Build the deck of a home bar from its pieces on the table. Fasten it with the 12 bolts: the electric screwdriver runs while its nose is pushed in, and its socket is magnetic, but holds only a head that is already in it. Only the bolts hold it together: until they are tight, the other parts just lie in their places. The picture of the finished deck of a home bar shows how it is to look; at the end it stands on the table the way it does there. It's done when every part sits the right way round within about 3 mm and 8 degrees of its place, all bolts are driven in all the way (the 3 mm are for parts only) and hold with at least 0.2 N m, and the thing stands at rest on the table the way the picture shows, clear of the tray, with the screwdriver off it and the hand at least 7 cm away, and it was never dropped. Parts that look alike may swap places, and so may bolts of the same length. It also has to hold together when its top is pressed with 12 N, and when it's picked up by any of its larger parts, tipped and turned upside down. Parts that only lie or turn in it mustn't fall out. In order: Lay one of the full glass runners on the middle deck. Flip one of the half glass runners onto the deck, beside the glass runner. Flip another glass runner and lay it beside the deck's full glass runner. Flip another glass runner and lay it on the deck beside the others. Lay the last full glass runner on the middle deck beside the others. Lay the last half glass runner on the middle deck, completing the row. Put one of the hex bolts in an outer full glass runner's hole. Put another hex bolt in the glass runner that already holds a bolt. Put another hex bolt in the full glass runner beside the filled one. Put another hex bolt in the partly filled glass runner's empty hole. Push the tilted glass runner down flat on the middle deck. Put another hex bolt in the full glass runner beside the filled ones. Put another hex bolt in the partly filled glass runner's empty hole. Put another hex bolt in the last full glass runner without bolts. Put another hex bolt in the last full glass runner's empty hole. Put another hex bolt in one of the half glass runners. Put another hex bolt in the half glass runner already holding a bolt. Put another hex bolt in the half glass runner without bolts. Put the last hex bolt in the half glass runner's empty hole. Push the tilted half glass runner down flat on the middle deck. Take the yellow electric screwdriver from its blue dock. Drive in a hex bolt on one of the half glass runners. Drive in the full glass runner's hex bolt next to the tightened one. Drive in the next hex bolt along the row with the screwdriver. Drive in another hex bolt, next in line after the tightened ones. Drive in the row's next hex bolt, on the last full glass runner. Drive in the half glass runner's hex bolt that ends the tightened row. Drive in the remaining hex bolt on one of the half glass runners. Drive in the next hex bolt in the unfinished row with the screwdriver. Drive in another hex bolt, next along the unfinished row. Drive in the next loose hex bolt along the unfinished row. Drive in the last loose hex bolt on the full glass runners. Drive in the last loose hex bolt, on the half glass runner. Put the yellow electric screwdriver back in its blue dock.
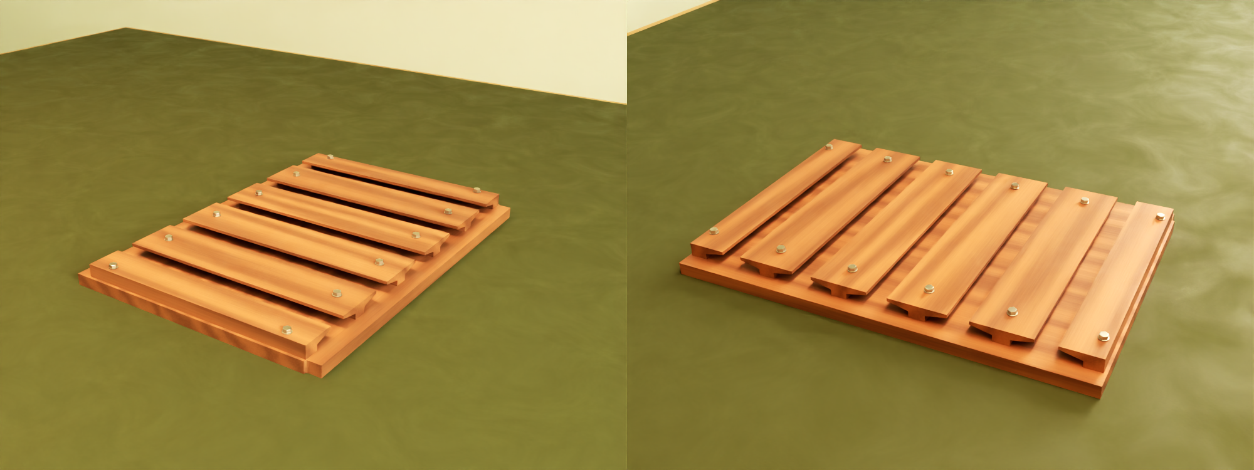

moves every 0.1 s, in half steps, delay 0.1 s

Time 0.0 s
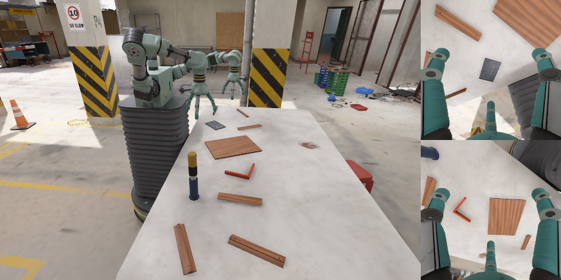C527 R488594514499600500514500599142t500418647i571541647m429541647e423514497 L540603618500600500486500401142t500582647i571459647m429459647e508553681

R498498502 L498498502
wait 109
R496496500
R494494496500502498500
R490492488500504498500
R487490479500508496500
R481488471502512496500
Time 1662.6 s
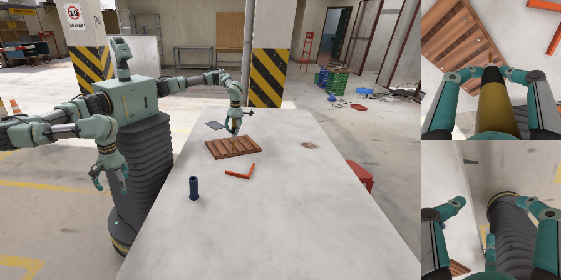C527 R413630414500600501426499568096t500444647i548528647m451528647e344573406 L537634539499600495525495403030t500525645i517488646m479488646e514572608

L539502522485500531500
L545504526481500537500
L547508526481500537500
L547510526481500537500
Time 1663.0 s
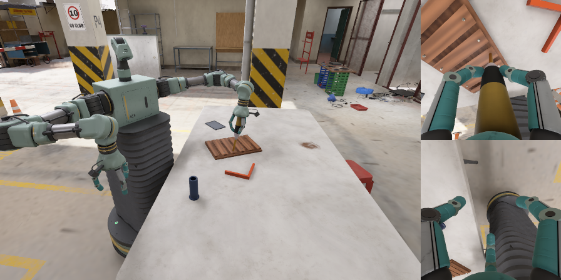C527 R413630414500600501426499568096t500444647i548528647m451528647e344573406 L542634541484598488526492404030t500525645i517489646m479488646e514573608

L543512524483500535500m539522469
L537512519485500531500
L529508515487500524500
L522500511491500516500
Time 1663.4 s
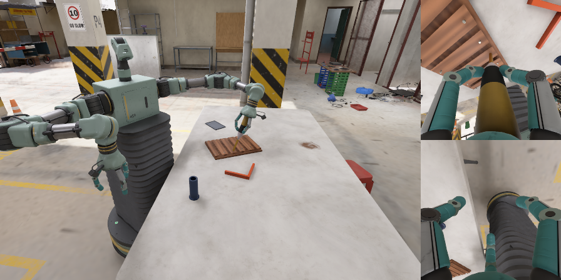C527 R414630414500600501426499568096t500444647i548528647m451528647e344573406 L549636544466592479528489405030t500525645i517489646m480488646e515576604

L512492508496500506500
L504484504500500498500
L494476500502500492500
L490466496507500486500
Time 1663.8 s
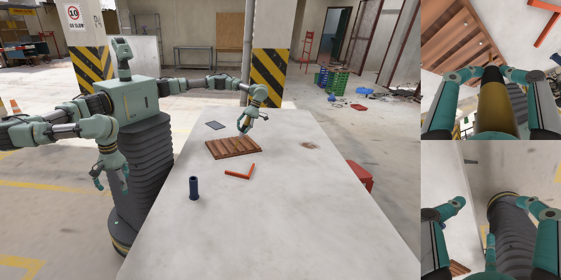C527 R414630414500600501426499568096t500444647i548528647m451528647e343573406 L551636546462590477529488405030t500525645i517489646m480488646e516577601

L484460493509500478500
L482458493511500472500
L482462493515500465500
L482468495518500461500
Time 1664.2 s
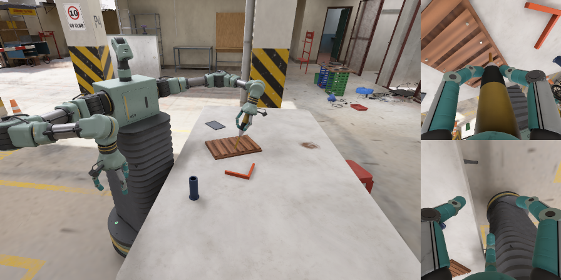C527 R414630414500600501426499568096t500444647i548528647m451528647e343573406 L550631545472594481527489404030t500525645i517489646m480488646e515573605

L482474495518500459500
L482478495518500459500
L486484495515500465500
L488488496513500472500
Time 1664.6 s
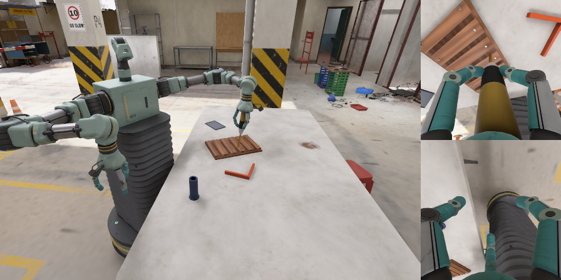C527 R414630414500600501426499568096t500444647i548528647m451528647e343573406 L548628544493599491526493404030t500525645i517489646m480488646e513570609

L492492498509500482500
L494494500504500490500
hold
hold
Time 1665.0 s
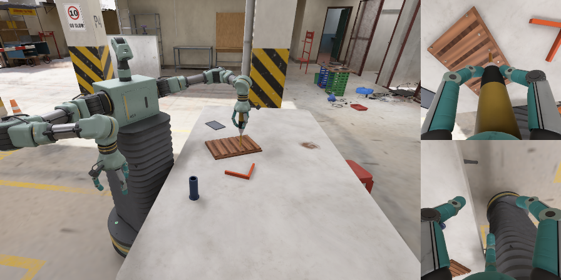C527 R414630414500600501426499568096t500444647i548528647m451528647e343573406 L547627544503600495525495403030t500525645i517489646m480488646e513568610

hold
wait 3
Li463521468m538523468
hold
L498494500
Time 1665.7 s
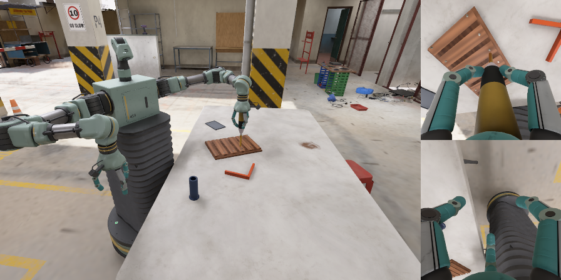C527 R414630414500600501426499568096t500444647i548528647m451528647e343573406 L547627544503600495525495403030t500525645i517489646m480488646e513568610

L508498496502500500500
L516504493504500502500
L518508491506500502500
L512510492
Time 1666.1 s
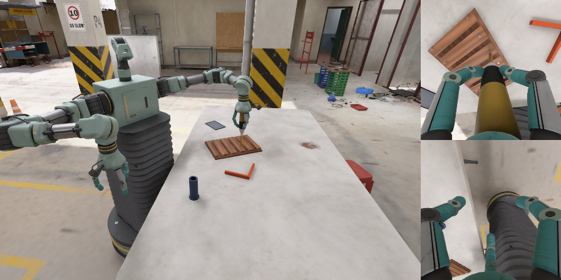C527 R414630414500600501426499568096t500444647i548528647m451528647e343573406 L549628543502600496525496403030t500525645i517489646m480488646e513568609

L504508496
L500504500
hold
hold
